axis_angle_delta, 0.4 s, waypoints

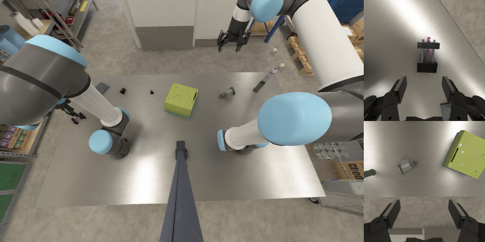R 490 -272 391, 0 0 -100, 0 100 0, 85. L 304 731 94, 0 -1 -100, 68 73 0, 65. Camera -102 -2 840, 39 -1 -92, -3 -100 0

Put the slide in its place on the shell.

right position: 0.0 0.0 0.0; rotation: -0.90 0.41 -0.16 0.1
left position: 0.2 0.7 -6.1; rotation: 0.18 -0.02 -0.98 2.4
